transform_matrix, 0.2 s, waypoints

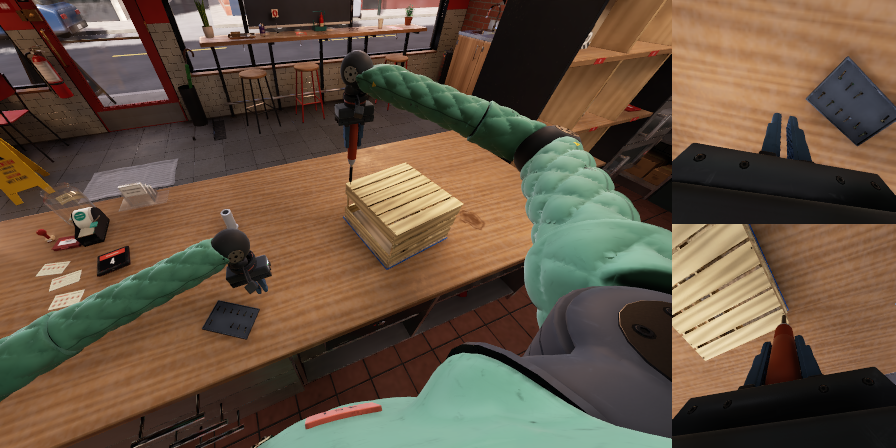R 812 -353 1130, 0 0 -100, 7 100 0, 31. L 563 47 850, -6 -13 -99, 9 99 -14, 9. Base. Head -21 46. Camera 139 -32 1522, 64 -25 -73, -36 -93 0
right matrix: -0.997 0.071 0.000 0.812 0.071 0.997 0.002 -0.353 0.000 0.002 -1.000 1.130; gripper: 0.031
left matrix: -0.994 0.090 -0.059 0.563 0.097 0.986 -0.133 0.047 0.046 -0.138 -0.989 0.850; gripper: 0.009
base: 0.000 0.000 0.000
head: -0.371 0.802

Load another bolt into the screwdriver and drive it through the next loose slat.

right matrix: -0.997 0.072 -0.001 0.812 0.072 0.997 0.002 -0.353 0.001 0.002 -1.000 1.131; gripper: 0.021
left matrix: -0.960 0.279 -0.032 0.543 0.280 0.958 -0.064 0.090 0.013 -0.070 -0.997 0.829; gripper: 0.010
base: 0.000 0.000 -0.001
